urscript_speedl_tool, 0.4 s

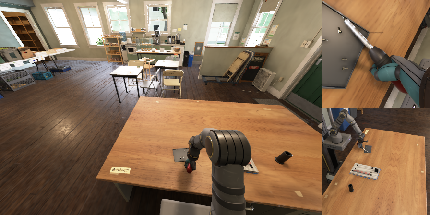R 141 710 317, -67 74 0, 66 59 -48, 0, tips 30 55 86, 16 30 60, 5 29 59. Base. Camera 733, 0 59 80, 100 0 0

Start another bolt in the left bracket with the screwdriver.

speedl(in_tool([0.007, 0.024, -0.021, -0.09, -0.15, -0.19]), a=5)
rq_move(255)
set_thumb([-0.002, -0.001, -0.002])
set_index([0.000, 0.000, 0.000])
set_middle([0.000, 0.000, 0.000])
set_base([0.000, 0.000, 0.000])
